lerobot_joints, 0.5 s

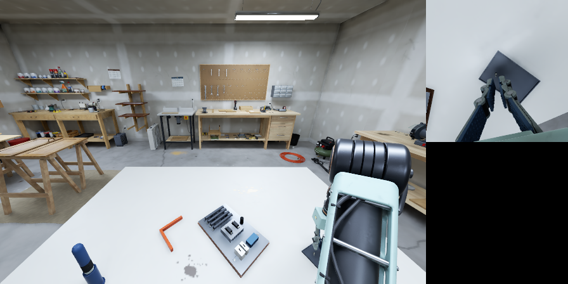R joints 32 38 -11 100 9 43 -32, 419 -327 73, 0 0 -100, -26 -97 0, 12. Torso joints 307. Base. Camera 13 135 721, 93 0 -37, 0 -100 0
{"j1.pos": 32.1, "j2.pos": 37.8, "j3.pos": -10.5, "j4.pos": 99.8, "j5.pos": 9.3, "j6.pos": 43.3, "j7.pos": -32.2, "grip.pos": 9, "t1.pos": 306.7, "forward.pos": 0.0, "left.pos": 0.0, "turn_left.pos": 0.0}

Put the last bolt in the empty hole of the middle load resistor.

{"j1.pos": 29.2, "j2.pos": 40.9, "j3.pos": -13.8, "j4.pos": 99.3, "j5.pos": 13.3, "j6.pos": 41.5, "j7.pos": -18.9, "grip.pos": 9, "t1.pos": 306.7, "forward.pos": 0.0, "left.pos": -0.1, "turn_left.pos": 0.0}
